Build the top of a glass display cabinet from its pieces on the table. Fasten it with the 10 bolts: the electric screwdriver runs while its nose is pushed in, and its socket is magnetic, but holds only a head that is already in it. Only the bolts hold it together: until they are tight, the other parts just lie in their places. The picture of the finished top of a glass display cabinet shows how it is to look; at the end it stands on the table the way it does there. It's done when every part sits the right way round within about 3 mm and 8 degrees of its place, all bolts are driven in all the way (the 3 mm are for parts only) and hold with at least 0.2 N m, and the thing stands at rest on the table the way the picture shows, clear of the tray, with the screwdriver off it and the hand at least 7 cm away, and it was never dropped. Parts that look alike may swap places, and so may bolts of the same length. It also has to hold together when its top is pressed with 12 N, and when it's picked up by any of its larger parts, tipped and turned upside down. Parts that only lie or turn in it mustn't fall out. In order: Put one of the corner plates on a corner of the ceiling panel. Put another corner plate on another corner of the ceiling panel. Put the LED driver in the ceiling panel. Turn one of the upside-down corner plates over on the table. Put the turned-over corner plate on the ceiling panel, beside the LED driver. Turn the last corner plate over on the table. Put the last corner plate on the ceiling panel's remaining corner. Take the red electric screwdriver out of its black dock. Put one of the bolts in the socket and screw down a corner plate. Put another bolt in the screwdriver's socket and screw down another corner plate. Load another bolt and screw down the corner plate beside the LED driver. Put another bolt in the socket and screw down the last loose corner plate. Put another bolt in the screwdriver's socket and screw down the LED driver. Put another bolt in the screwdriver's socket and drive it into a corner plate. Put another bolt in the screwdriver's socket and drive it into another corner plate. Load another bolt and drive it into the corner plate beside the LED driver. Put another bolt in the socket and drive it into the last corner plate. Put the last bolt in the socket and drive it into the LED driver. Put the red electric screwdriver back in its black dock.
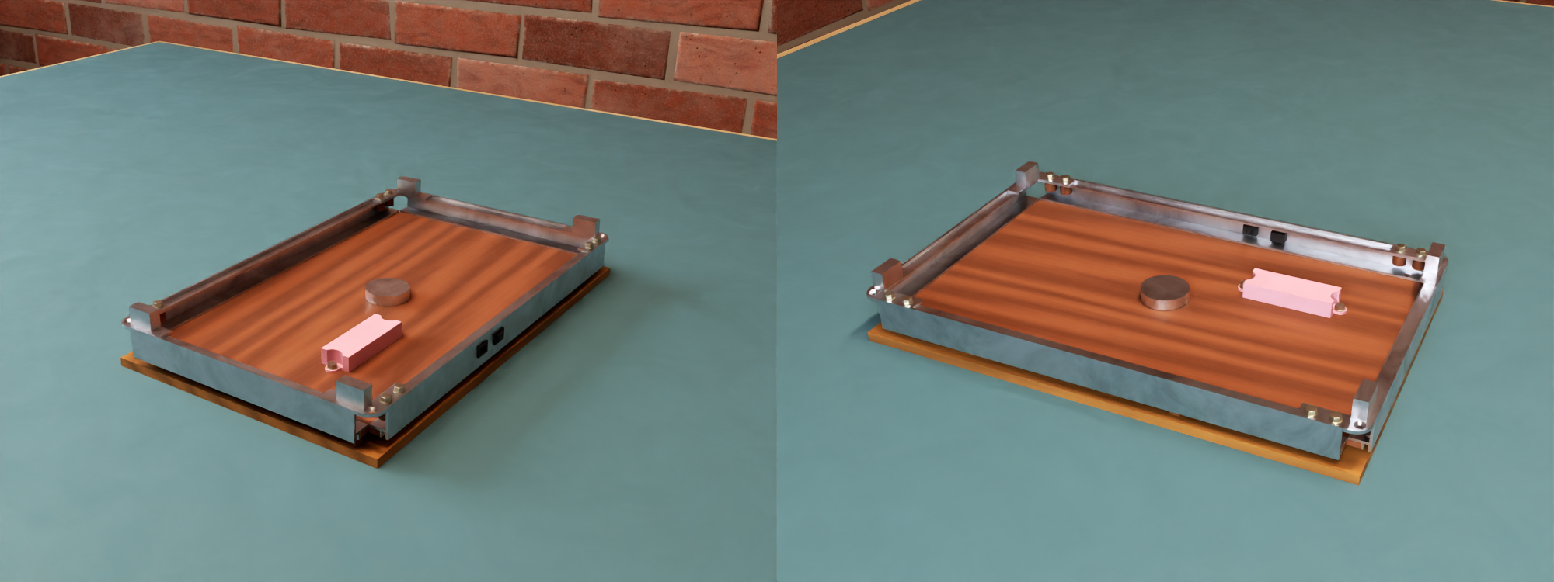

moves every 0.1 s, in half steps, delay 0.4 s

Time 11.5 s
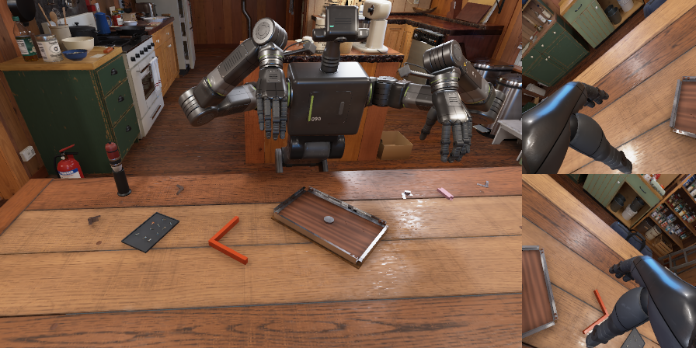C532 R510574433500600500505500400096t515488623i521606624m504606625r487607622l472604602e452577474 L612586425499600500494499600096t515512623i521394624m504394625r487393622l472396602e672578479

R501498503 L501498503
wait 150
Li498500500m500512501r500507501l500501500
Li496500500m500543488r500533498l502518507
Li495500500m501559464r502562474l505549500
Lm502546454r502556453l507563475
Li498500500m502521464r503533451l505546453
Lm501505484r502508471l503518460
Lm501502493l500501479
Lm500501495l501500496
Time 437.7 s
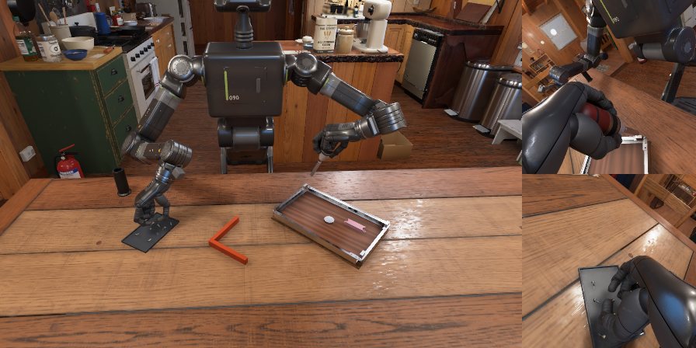C532 R420650422510597479410500456004t518533606i518561608m506544574r490540566l479539559e387626498 L551610464475594524591531471026t515476624i524435625m506434625r490456556l478458551e608599509

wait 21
R500504500500498500500 Lt504470489
R504518495500488500500e488496506
R506532492500482500500
R503536493500484500500
R499532497 Lt503470489
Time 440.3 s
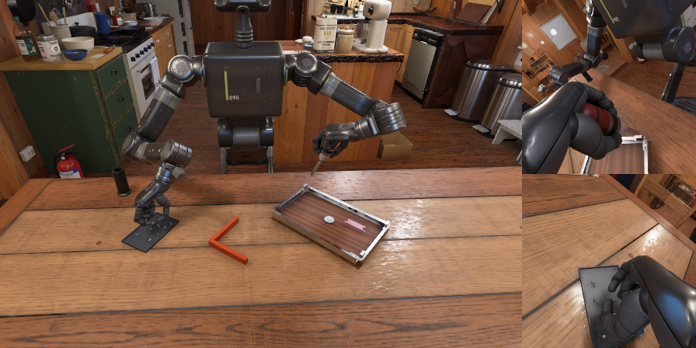C532 R421650422510597479410499456004t518533606i518561608m506544574r490540566l479539559e387626498 L551610464475594524591531471026t515476624i524435625m506434625r490456556l478458551e608599509

hold
R497504501
hold
hold
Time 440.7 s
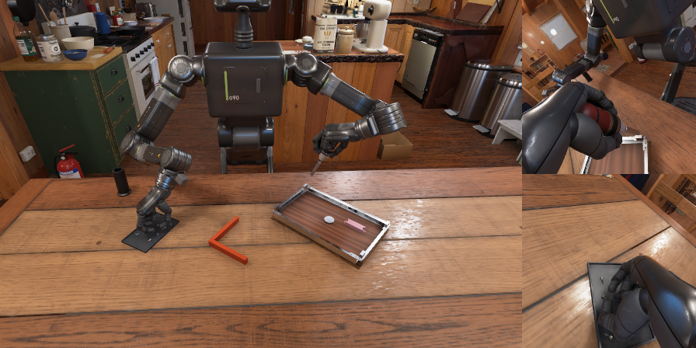C532 R422656420512597480415499447004t518533606i518561608m506544574r490540566l479539559e385626500 L551610464475594524591531471026t515476624i524435625m506434625r490456556l478458551e608599509

hold
R499500502
R499504502
hold
R499504502
R499502502
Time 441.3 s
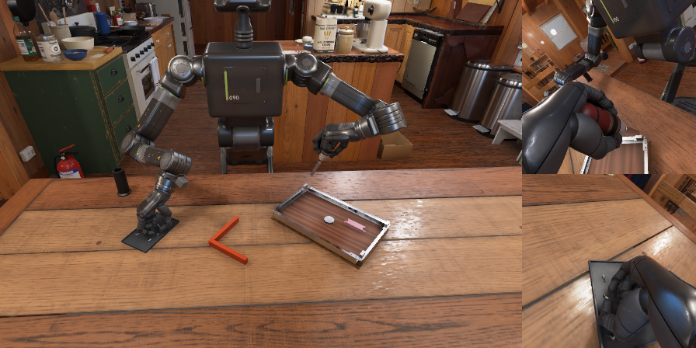C532 R421658420512597480415499447004t518533606i518561608m506544574r490540566l479539559e385626501 L551610464475594524591531471026t515476624i524435625m506434625r490456556l478458551e608599509

R499502502
R499500502
R499500502i500499500
Rt500505500i501495500
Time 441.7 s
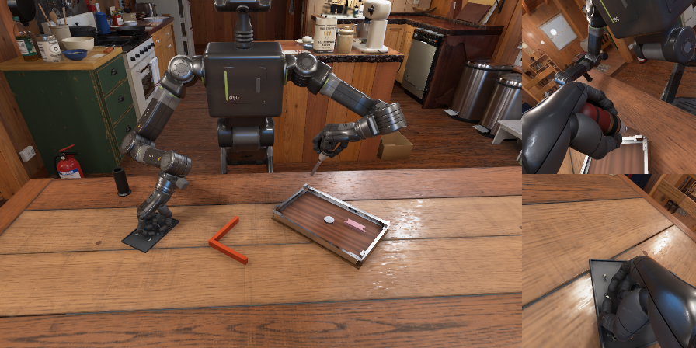C532 R421659420512597480415499447004t518533606i518561608m506544574r490540566l479539559e385627501 L551610464475594524591531471026t515476624i524435625m506434625r490456556l478458551e608599509

R499500502
Rt500504500i501495500
Ri500495500
R499502502i500495500
Rt500501501i500495500
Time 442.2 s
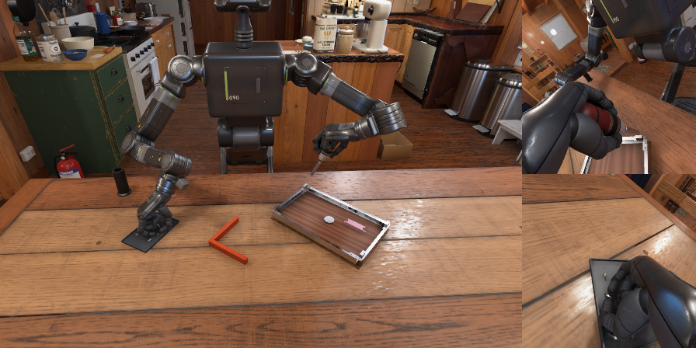C532 R421659420512597480415499447001t518535606i519559608m506544574r490540566l479539559e386627501 L551610464475594524591531471026t515476624i524435625m506434625r490456556l478458551e608599509

R499500502t500502501
Rt500503501
Rt500502499i501497498
Rt501508494i502491493m500500498r500501498l500501498
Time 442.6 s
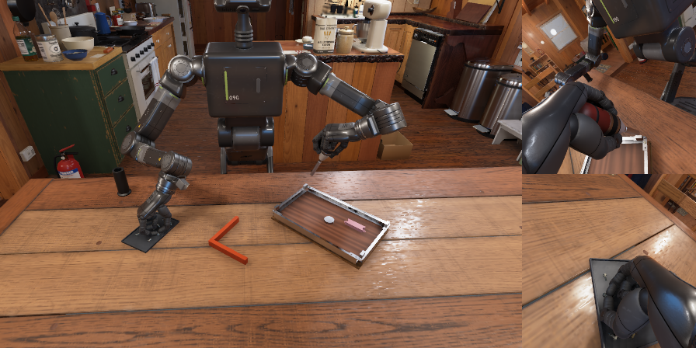C532 R421659420512597480415499447000t518538606i519553608m506544574r490540566l479539559e386627501 L551610464475594524591531471026t515476624i524435625m506434625r490456556l478458551e608599509

Rt502514490i503485489m500500497r500500497l500500497
Rt502515490i503484489m500500497
Rm500500497r500500497l500500498 Lm499511496
Rm500500497r500500497l501501498
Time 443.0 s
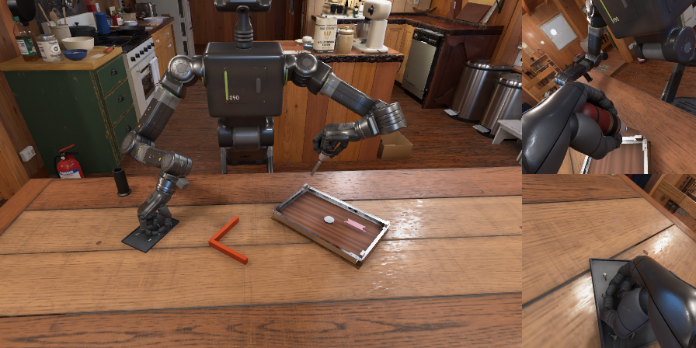C532 R422659420512597480415499447000t518539606i519552608m506544574r490540566l479539559e386627501 L551610464475594524591531471026t515476624i524435625m506434625r490456556l478458551e608599509

Rm500500497l501501498
R497498501m500500497r500500497l500501498 Lm500510496
R497492501m500500497l500500498
R497486501m500500497r500501497l500500498
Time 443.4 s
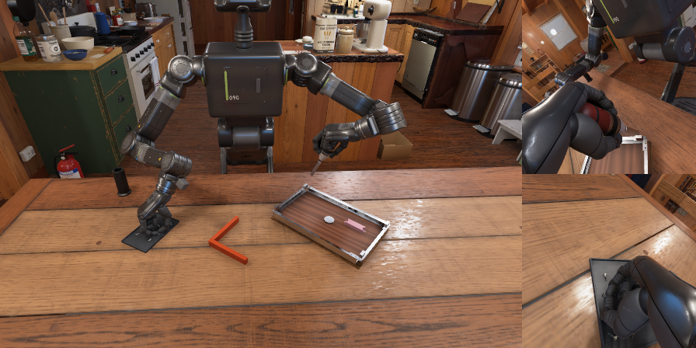C532 R422659420512597480415499447000t518539606i519551608m506544569r490540562l479540556e386627501 L551610464475594524591531471026t515476624i524435625m506435625r490456556l478458551e608599509

R499476502i503485488m500500497l500501498
R499470502r500501498
R499466502m500501498r500501498l500501499
R500466500l500501499 Lt502470489
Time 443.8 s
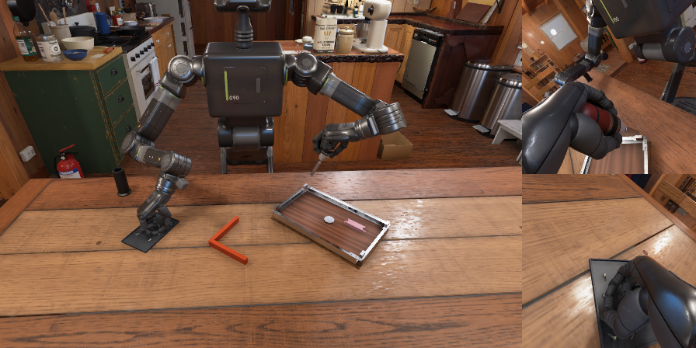C532 R421659420512597480415499447000t518539606i519551608m506544566r490540559l479540553e386627501 L551610464475594524591531471026t515476624i524435625m506435625r490456556l478458551e608599509

R500478500r500501499
Rr500502499
R499498502500498500500
hold
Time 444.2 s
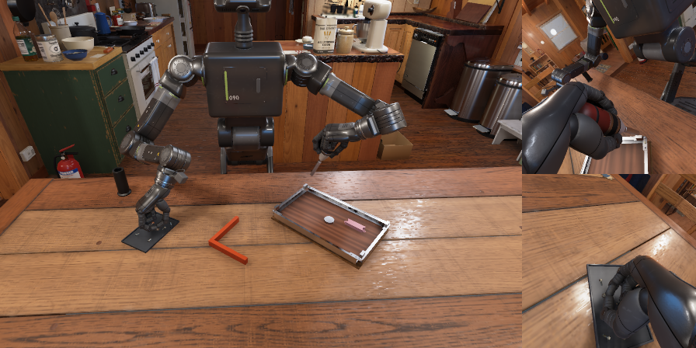C532 R421653420512597480415499447000t518539606i519551608m506544563r490542557l478541552e385626500 L551610464475594524591531471026t515476624i524435625m506435625r490456556l478458551e608599509

hold
hold
Rt502516490
hold
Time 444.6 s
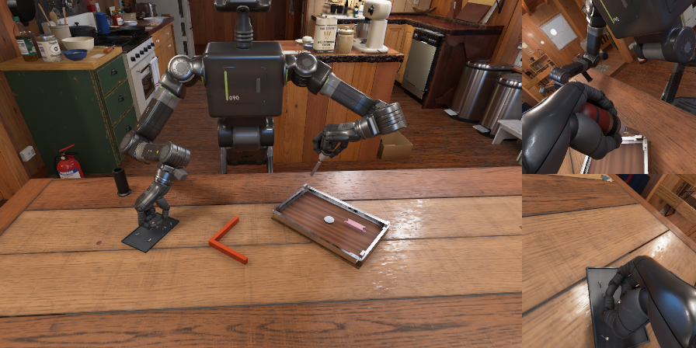C532 R422651420512597480415499447000t518539606i519551608m506545563r490543556l478542551e385625499 L551610464475594524591531471026t515476624i524435625m506435625r490456556l478458551e608599509

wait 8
R499490502496498498500
R498476504494490495500
R500466504491482491500
R505466507490474489500
R510470507486468487500
R514476507487466485500e457480535
R516482508487466485500 Lt503470489
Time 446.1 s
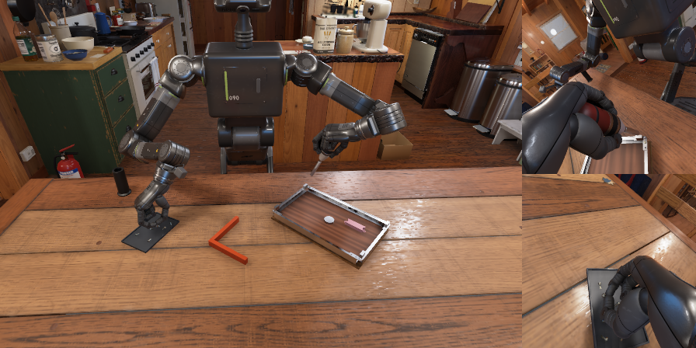C532 R422650420513597479417499444000t518539606i519551608m506545563r490543556l478542551e384625500 L551610464475594524591531472026t515476624i524435625m506435625r490456556l478458551e608599509

R518484509488466483500
R518484509486466482500 L494490499
R519484507486466482500 L482478496500496500500i497512496
R519484507488466483500 L463468489499488502500
